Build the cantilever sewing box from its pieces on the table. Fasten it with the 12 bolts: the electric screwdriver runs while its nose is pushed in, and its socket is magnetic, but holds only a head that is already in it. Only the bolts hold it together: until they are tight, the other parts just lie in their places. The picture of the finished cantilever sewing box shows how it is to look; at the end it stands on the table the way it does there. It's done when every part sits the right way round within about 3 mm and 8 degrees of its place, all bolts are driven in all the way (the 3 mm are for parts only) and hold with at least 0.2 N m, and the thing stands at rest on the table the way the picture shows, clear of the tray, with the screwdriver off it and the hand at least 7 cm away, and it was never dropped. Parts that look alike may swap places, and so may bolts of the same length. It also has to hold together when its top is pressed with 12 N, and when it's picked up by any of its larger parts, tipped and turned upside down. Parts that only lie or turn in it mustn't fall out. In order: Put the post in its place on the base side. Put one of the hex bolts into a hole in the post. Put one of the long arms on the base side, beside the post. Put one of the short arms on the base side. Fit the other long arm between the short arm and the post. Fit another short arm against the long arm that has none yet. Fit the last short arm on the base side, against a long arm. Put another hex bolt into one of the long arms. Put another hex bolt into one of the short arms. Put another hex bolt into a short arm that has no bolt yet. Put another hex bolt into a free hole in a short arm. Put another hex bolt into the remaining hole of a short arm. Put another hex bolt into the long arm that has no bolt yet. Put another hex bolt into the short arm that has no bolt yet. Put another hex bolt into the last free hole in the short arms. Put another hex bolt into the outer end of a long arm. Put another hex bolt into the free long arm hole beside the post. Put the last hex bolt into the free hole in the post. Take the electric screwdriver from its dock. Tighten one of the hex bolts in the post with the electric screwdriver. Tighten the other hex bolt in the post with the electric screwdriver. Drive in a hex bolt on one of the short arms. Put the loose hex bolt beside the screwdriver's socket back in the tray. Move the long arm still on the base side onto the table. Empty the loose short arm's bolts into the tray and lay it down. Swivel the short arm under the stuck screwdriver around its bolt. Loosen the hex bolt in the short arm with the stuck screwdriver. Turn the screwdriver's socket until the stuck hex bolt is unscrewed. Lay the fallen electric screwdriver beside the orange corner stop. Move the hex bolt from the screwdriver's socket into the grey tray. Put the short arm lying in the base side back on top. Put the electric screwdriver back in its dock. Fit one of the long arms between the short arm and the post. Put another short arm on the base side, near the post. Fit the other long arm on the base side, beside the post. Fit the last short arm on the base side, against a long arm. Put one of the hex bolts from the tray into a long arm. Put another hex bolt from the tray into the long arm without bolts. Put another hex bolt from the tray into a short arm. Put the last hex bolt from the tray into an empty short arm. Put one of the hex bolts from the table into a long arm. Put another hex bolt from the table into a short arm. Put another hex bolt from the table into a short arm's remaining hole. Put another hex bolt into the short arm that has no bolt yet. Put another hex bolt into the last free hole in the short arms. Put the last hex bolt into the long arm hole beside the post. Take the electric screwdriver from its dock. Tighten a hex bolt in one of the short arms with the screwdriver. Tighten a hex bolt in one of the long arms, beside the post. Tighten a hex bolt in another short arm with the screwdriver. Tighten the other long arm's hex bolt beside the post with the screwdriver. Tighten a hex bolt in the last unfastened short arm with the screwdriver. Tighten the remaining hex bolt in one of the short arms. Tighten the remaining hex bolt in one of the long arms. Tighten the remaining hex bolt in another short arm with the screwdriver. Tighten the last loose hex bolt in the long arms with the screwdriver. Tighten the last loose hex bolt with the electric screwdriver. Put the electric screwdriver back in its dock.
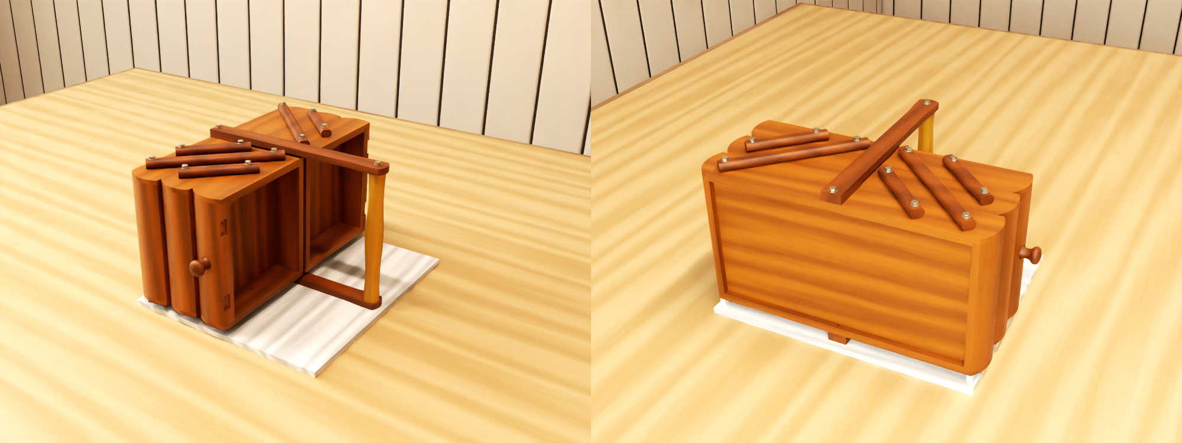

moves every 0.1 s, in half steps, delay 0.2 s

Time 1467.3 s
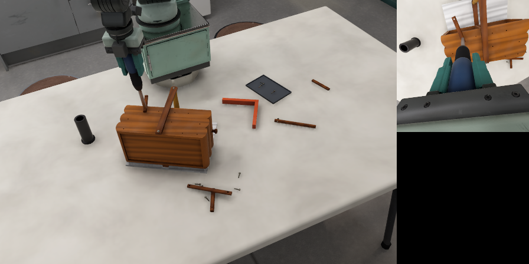C544 R442654471503600508598498483034e451550534

R500518503503500506500
hold
hold
R501516504
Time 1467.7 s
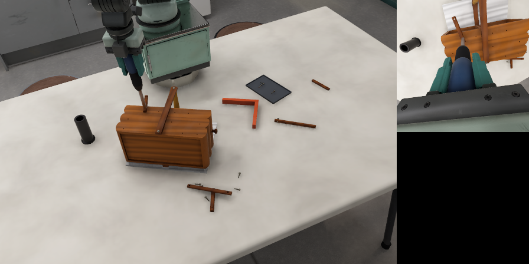C544 R442654471503600508598499483034e451550534

hold
hold
R500516503501500504500
hold
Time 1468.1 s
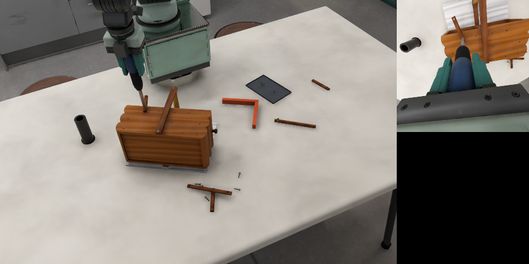C544 R443654471502600508598499483034e452550534

hold
R500516503501500504500
hold
hold
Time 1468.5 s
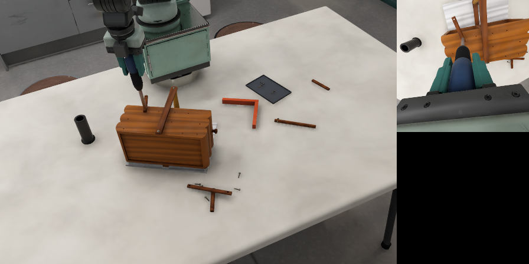C544 R443654471502600508598499482034e452550534

hold
hold
R500518503501500504500
hold
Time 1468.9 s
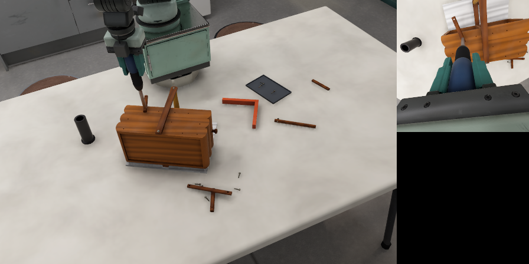C544 R443654471502600508598500482034e452550534

hold
hold
hold
hold
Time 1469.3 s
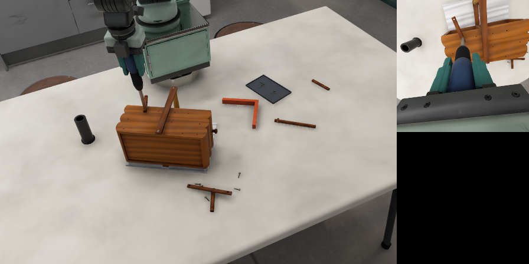C544 R443654471501600508598500482034e452550534

hold
hold
hold
hold
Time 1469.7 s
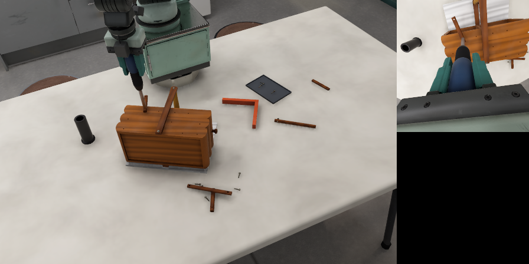C544 R443654471501600508598500482034e452550534

hold
hold
hold
hold
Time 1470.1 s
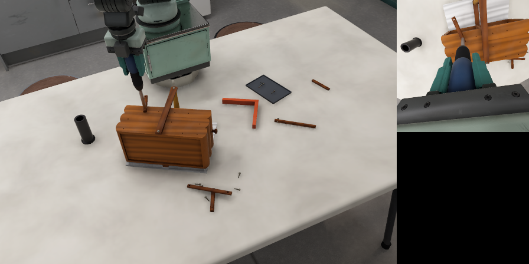C544 R443654471501600508598500482034e452550534

hold
hold
hold
hold
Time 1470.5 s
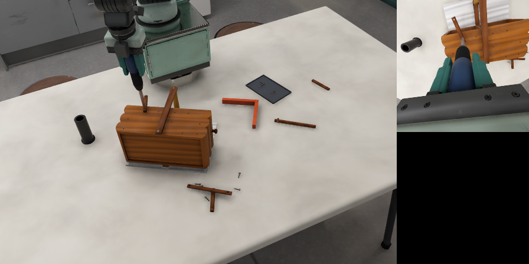C544 R443654471501600508598500482034e452550534

hold
R500518503501500504500
hold
hold
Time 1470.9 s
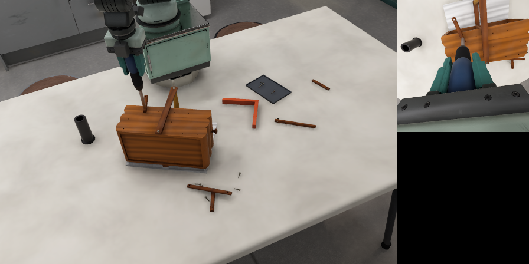C544 R443654471501600508598501482034e452550534

R500518503500500503500
hold
hold
R500518503501500504500
